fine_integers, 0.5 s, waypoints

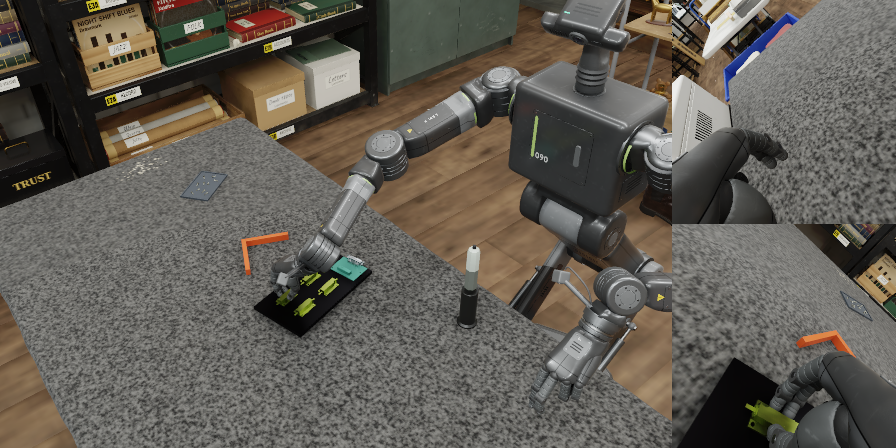R 639 -327 34, 3 -6 -100, 16 -99 7, 10, tips 16 37 122, 24 62 125, 6 62 125, -10 43 56, -22 41 52. L 478 331 171, 0 0 -100, -100 1 0, 87, tips 15 4 124, 24 -98 126, 6 -98 125, -10 -40 66, -21 -40 60. Base. Camera 1210 706 1155, -46 -64 -61, -79 61 -5
63920,-32687,3431,30675,2442,377,1036,1573,3677,12237,2384,6207,12530,623,6219,12459,-982,4253,5638,-2198,4114,5160,47840,33120,17100,22127,-22243,-44,8725,1453,440,12432,2368,-9809,12565,606,-9760,12532,-958,-4047,6596,-2081,-3957,5956,0,0,0

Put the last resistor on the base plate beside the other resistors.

63885,-32649,3327,30669,2452,372,3328,1491,1860,12445,2381,6862,12533,602,6759,12462,-981,4030,6491,-2081,3878,5792,47843,33127,17093,22140,-22255,-40,8672,1459,439,12435,2364,-9806,12567,603,-9777,12532,-962,-4055,6595,-2069,-3953,5955,-3,14,-1
